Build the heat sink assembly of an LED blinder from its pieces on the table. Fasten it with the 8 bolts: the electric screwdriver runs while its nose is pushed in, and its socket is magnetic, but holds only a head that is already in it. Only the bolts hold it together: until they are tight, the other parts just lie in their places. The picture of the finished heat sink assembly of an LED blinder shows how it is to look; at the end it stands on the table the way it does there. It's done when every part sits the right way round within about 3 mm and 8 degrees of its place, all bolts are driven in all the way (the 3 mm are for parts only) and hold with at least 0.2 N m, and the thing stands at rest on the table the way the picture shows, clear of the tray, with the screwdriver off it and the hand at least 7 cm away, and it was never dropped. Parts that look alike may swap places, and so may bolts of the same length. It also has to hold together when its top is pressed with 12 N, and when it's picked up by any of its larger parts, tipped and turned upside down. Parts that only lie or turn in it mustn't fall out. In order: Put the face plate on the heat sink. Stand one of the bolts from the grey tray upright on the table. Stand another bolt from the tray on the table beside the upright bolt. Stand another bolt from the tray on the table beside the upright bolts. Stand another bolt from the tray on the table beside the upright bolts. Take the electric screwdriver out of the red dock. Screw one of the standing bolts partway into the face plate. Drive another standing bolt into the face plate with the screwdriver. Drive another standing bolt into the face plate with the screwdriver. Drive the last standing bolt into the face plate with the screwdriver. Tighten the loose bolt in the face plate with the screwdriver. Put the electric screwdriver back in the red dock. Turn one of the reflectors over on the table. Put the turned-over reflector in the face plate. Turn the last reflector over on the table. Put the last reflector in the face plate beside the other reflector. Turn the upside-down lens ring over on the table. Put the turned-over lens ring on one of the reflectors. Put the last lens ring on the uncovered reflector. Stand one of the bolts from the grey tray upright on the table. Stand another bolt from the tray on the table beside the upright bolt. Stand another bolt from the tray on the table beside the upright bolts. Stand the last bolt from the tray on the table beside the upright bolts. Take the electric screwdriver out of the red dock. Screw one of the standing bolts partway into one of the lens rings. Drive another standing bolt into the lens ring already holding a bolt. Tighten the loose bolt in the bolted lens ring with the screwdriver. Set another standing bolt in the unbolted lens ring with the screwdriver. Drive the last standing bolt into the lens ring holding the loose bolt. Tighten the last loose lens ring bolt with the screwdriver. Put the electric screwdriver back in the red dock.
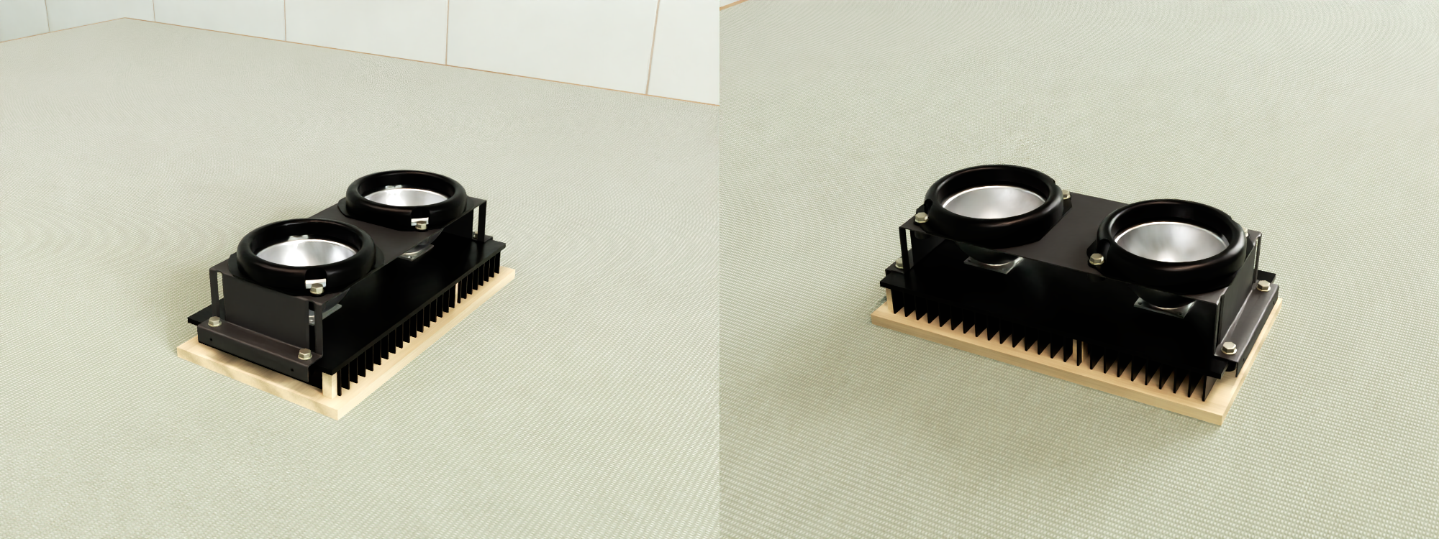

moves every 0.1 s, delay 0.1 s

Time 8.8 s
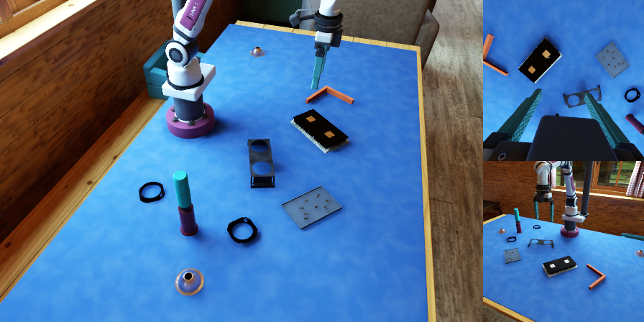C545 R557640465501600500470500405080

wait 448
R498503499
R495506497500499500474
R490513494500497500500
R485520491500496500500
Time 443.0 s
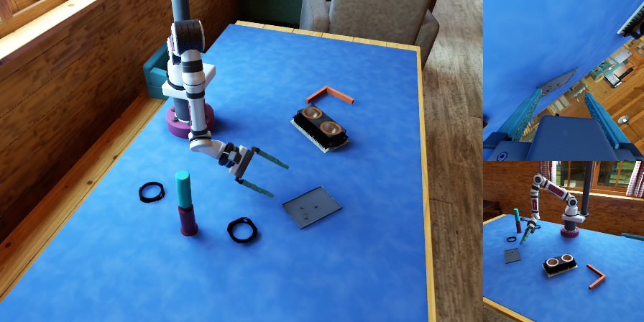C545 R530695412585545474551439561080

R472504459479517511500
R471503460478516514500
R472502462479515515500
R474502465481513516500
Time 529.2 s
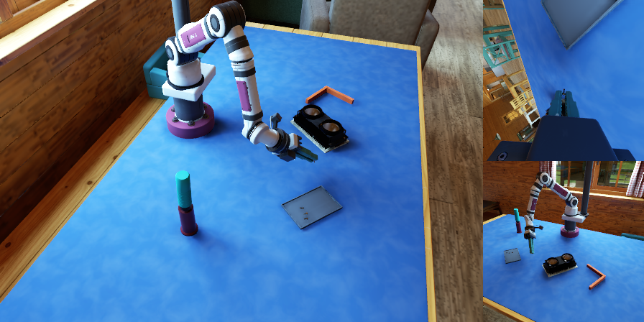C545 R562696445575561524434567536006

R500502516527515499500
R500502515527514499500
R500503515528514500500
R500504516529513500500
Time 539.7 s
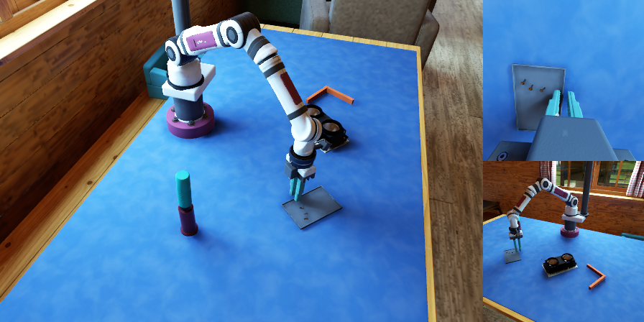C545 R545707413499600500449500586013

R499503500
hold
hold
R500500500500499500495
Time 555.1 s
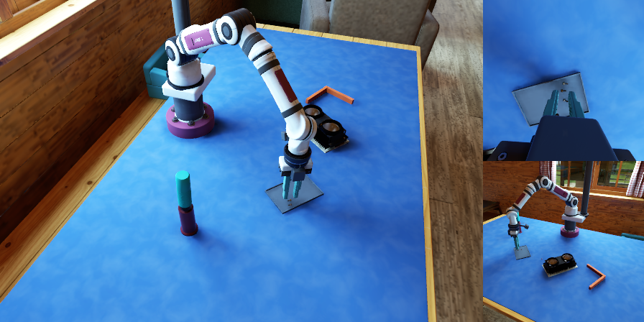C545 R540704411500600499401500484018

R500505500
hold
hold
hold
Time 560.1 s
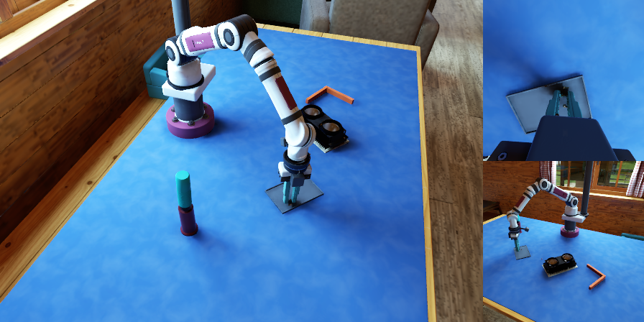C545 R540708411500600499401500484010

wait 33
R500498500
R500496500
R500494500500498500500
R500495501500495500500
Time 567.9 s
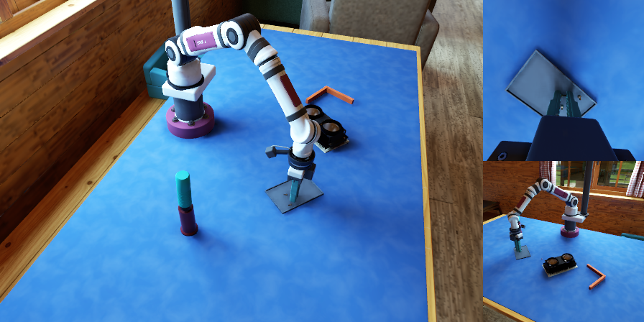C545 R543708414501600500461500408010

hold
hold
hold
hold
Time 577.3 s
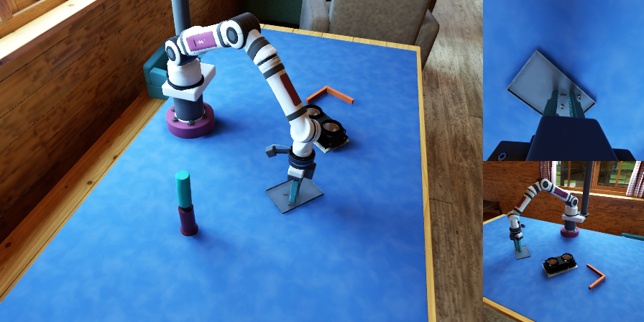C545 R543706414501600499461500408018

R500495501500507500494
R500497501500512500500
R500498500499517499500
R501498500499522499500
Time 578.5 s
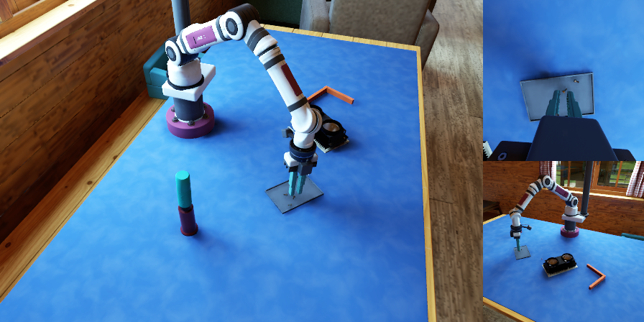C545 R544703415499600493402498479012

R500497501499528499500
R500498501499528499500
R501498501499526500500
R500498501499523500500
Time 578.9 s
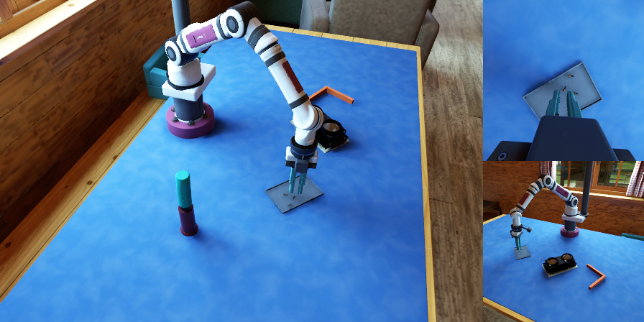C545 R545702415497600492402499519012

R500499501499520500500
R500501501499516499500
R500505500499510500500
R500510500500505500500
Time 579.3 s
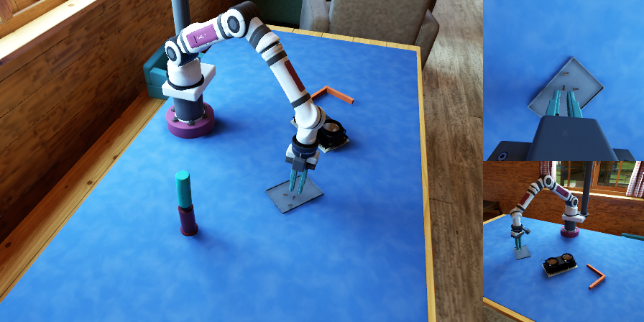C545 R545702415495600491409499541012

R500512500
R500508500
R500505500
hold
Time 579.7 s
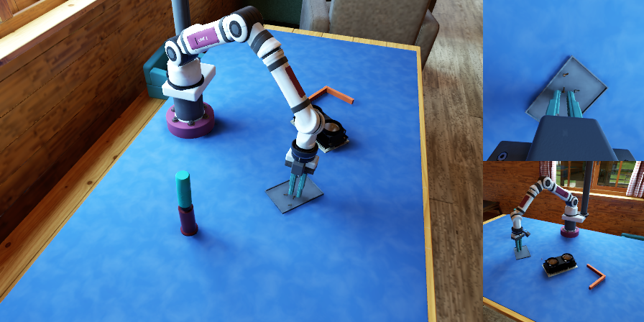C545 R545706415495600492409499542012

hold
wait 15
R500501499
R500502499
R500503499
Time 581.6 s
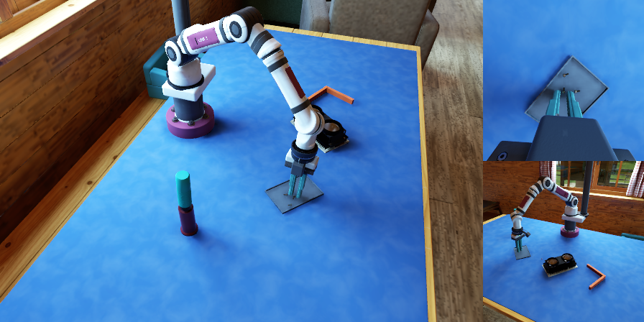C545 R545706415495600492409499542012

R500503500
R500503500
hold
R500501500
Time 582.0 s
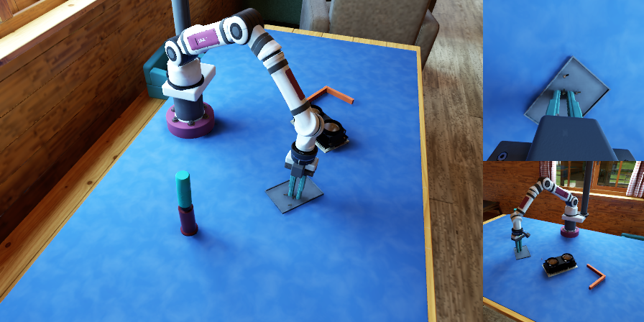C545 R545708415495600492409499542012

R499501501
R499502500
R500500500
hold
hold
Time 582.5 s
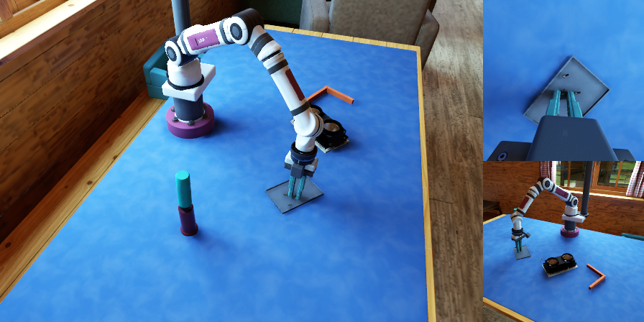C545 R545708415495600492409499542012

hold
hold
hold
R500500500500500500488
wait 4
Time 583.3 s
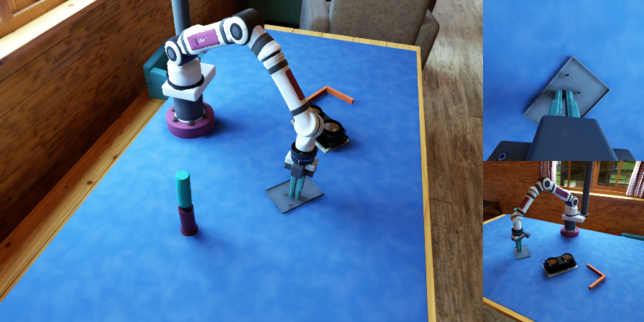C545 R545708415495600492409499542006

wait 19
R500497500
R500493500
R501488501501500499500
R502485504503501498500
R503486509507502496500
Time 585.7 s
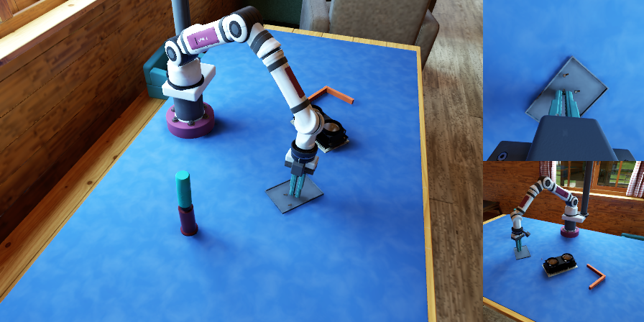C545 R545704415497600493409500542006

R505488515511502493500
R507490522516503489500
R509490526521504486500
R511492529524505485500
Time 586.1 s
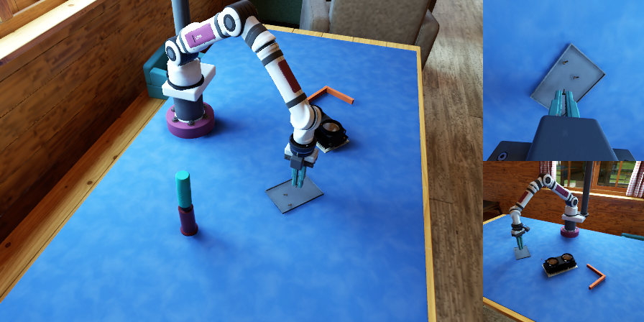C545 R547699422508599510411503546006

R512495530525505484500
R512497530526505483500
R512497530526505483500
R511498530526505483500
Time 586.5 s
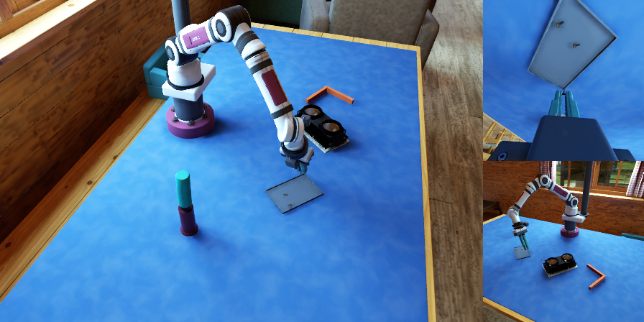C545 R552697435531585541416505554006

R511500529525506483500
R510504527524506484500
R509506525523505485500
R507508520520504487500
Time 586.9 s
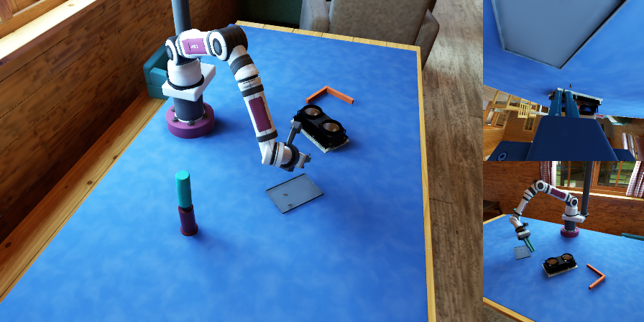C545 R557697446552558563421503562006

R506510515515503489500
R503512510510502493500
R501514506505502496500
R500513503502501499500
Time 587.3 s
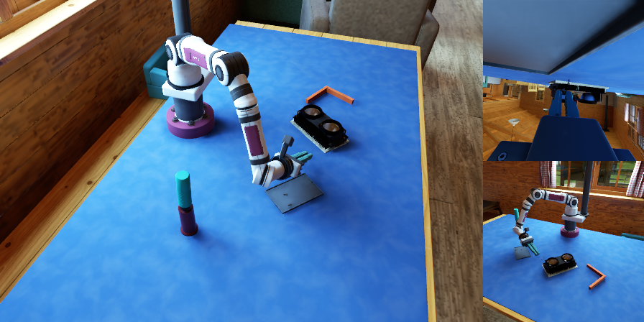C545 R559701452561537570424501565006

R500509501
R500505500
hold
hold
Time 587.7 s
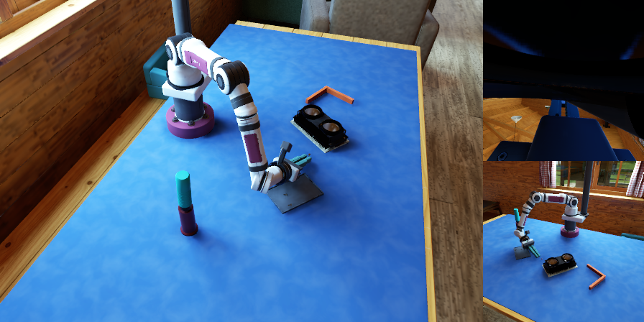C545 R559705453561536570424501565006

hold
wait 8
R500502500
R500503500
hold
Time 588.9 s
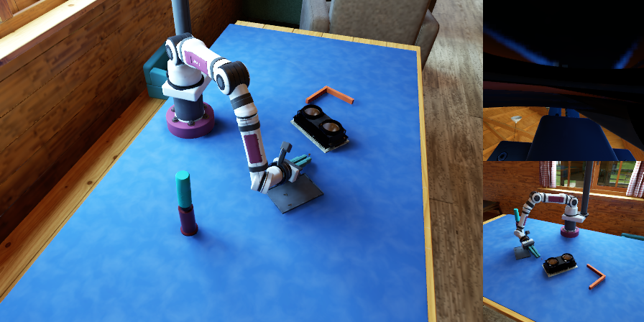C545 R559705453561536570424501565006

R500501500
hold
R500500501500500500514
R500500501500500500506
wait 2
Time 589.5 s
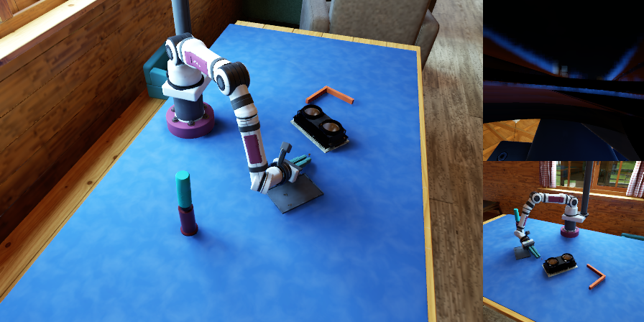C545 R559705453561536570424501565012

hold
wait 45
R500498500
R499496499
R498492498
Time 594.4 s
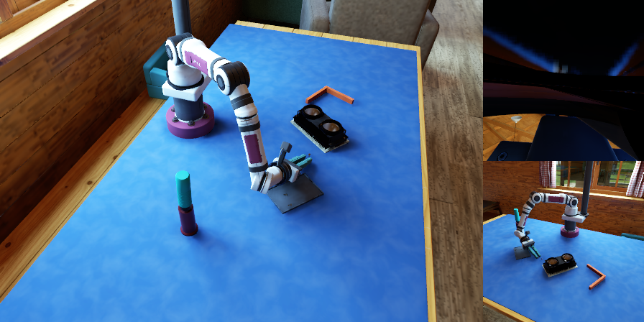C545 R558705453561536570424501565012

R497489496
R497489495500501502500
R497491494499503504500
R497492492498505507500
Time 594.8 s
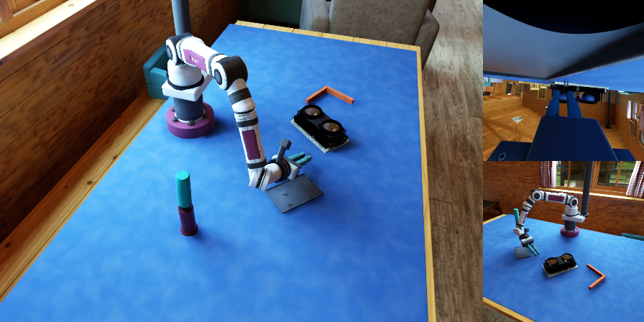C545 R557700451562538569426499567012

R496493489497507510500
R495493486496510513500
R495493484496512516500
R494494483496513518500
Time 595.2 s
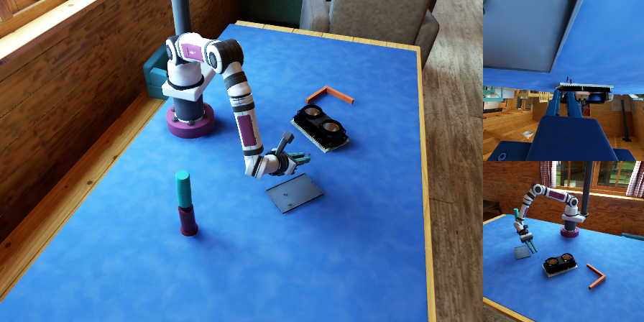C545 R555698445562553558437490577012

R493496483495513518500
R493497483495514518500
R493497483495514518500
R493497483495514519500
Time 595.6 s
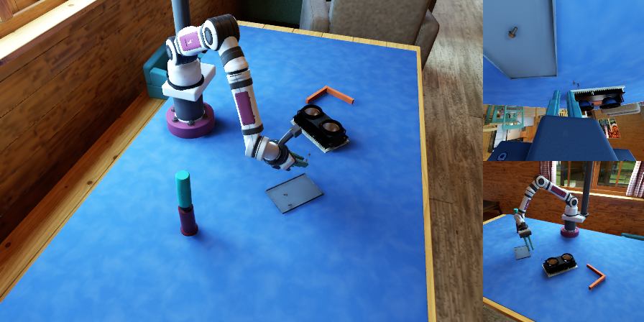C545 R552696438556571542457482589012

R493498483495513519500
R492500482495513519500
R492501483495514518500
R491501483495514518500
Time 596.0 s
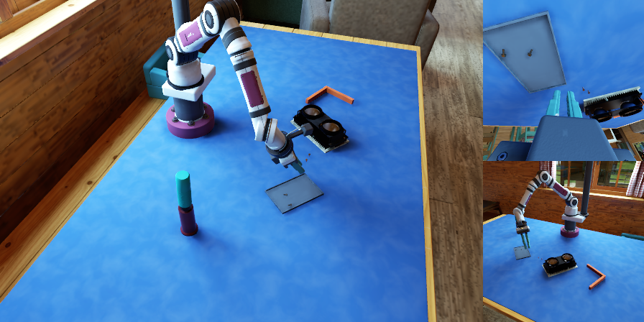C545 R549696430541587526481480596012

R490502483495514519500
R490502483495514519500
R490503483494514518500
R489504484494514518500
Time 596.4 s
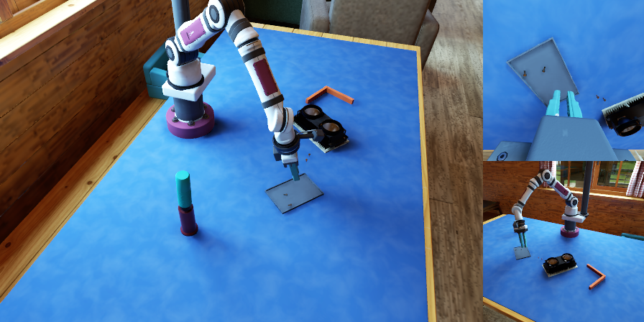C545 R545697423521597514505485599012

R489506485495514518500
R490507486496513517500
R492508488496511515500
R493508490496509512500
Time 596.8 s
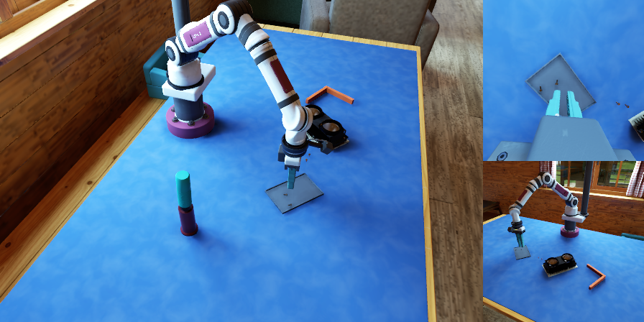C545 R540700417499600506525495597012

R495509493497506509500
R497512496498504505500
R499513498
R500510500500500501500
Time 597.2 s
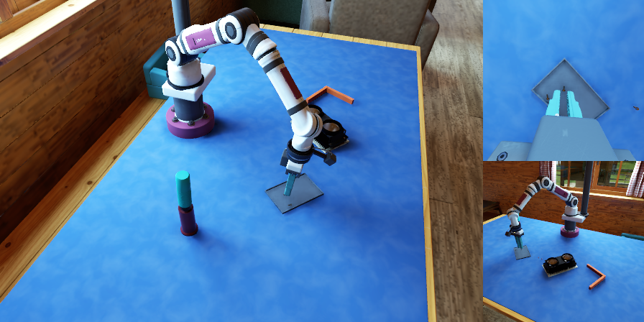C545 R539704415491600503532500595012

R501506500
R501503500
hold
hold
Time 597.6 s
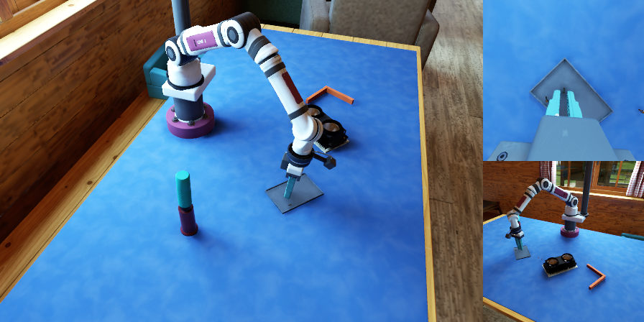C545 R539706415490599503531500595012

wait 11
R500501500
hold
R499502500
R499503500
R499503501
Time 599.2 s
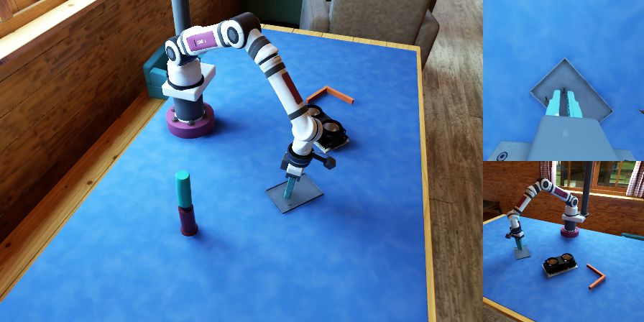C545 R539707415490599503531500595012

R500502501
R500502500
R500502499
R500502499
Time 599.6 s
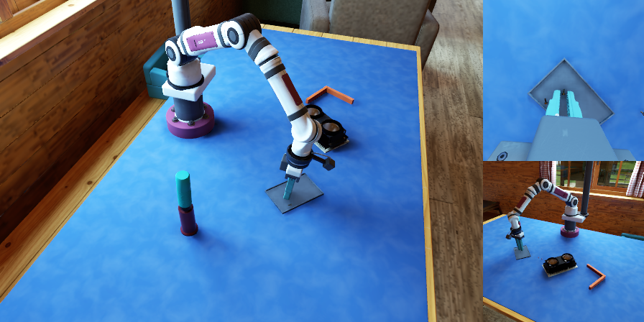C545 R539708415490599503531500595012

hold
R500500500
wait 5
R500500499500500500488
hold
hold
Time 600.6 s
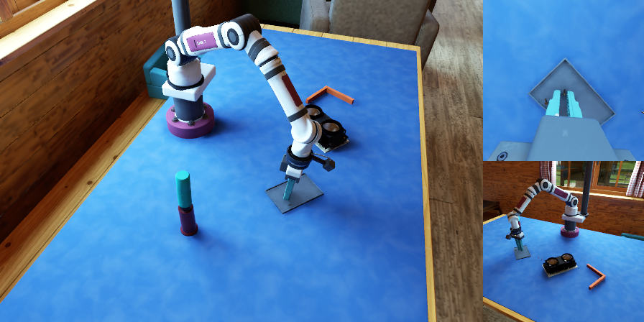C545 R539708415490599503531500595009

hold
hold
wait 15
R500499500
R500496500
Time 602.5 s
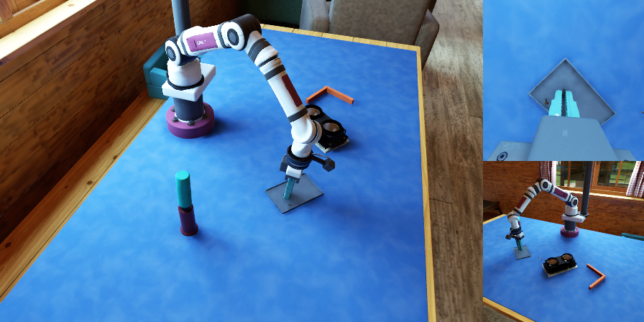C545 R539708415490599503531500595006

R501491500
R501487501500499498500
R502486503501498497500
R504489505502496494500
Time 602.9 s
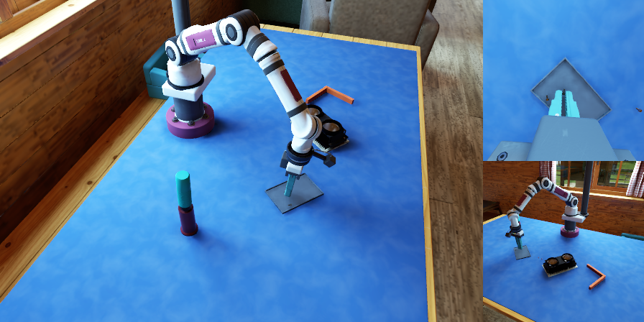C545 R539703415493600503530499595006

R506492507502493491500
R507493510503490487500
R507493513504489485500
R508493514505488483500
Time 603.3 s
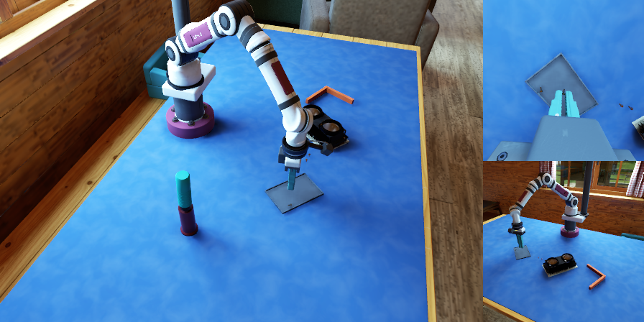C545 R542700419509599507516492598006

R509494514505487482500
R509495514505486481500
R508496514505487481500
R508497514505487481500
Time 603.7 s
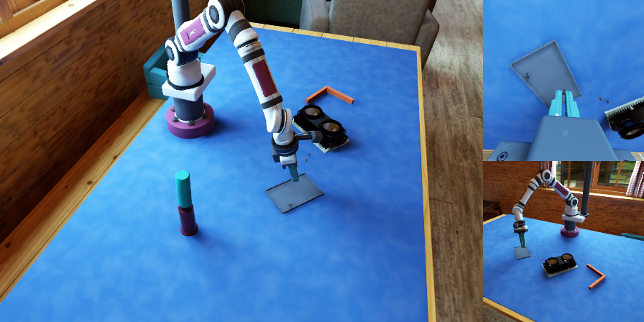C545 R546697425532593517494484599006

R508497514504487482500
R508498514504486482500
R508498514504486481500
R508499515504487481500
